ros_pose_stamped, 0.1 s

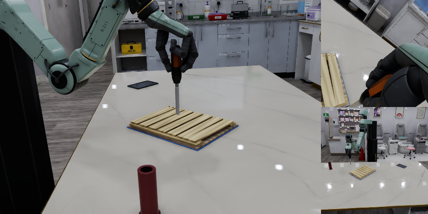R 518 421 261, 0 0 -100, 52 85 0, 19, tips 20 37 148, 31 72 149, 8 77 149, -14 51 67. Base. Camera 1287 -96 445, -82 48 -32, 52 85 -5
pose: {position: {x: 0.5184, y: 0.4207, z: 0.2606}, orientation: {x: 0.271, y: 0.963, z: 0.002, w: 0.001}}
gripper: {position: 0.0188}
thumb: {thumb_x: 0.0197, thumb_y: 0.0366, thumb_z: 0.1482}
index: {index_x: 0.0308, index_y: 0.0722, index_z: 0.1494}
middle: {middle_x: 0.0083, middle_y: 0.0767, middle_z: 0.1491}
ring: {ring_x: -0.0141, ring_y: 0.0515, ring_z: 0.0674}
base: {forward: 0.0000, left: 0.0000, turn_left: 0.000}

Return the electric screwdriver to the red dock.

pose: {position: {x: 0.5553, y: 0.3887, z: 0.2675}, orientation: {x: 0.292, y: 0.956, z: -0.001, w: 0.003}}
gripper: {position: 0.0039}
thumb: {thumb_x: 0.0231, thumb_y: 0.0746, thumb_z: 0.1321}
index: {index_x: 0.0281, index_y: 0.0576, index_z: 0.1442}
middle: {middle_x: 0.0073, middle_y: 0.0546, middle_z: 0.1385}
base: {forward: 0.0002, left: 0.0000, turn_left: 0.000}
